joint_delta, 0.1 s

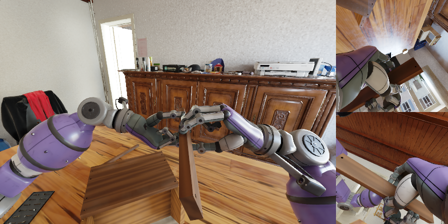R joints 76 10 -32 96 129 -63 -51, 397 115 443, -36 86 -37, -12 35 93, 32, tips 14 22 124, 24 69 125, 7 69 126, -10 43 55. L joints 51 64 -3 122 117 -57 149, 464 154 436, 36 -86 36, -12 34 93, 30, tips 15 -23 124, 25 -69 125, 7 -69 125, -10 -42 57. Torso joints 427. Base. Head 28 21. Camera 170 43 588, 83 44 -36, 47 -88 0

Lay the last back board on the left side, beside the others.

R500500500501500501501502t500500500i500501500m500501500r500500500 L499500500501499501501485t504464486i497520493m499519493r500499499 B500500500
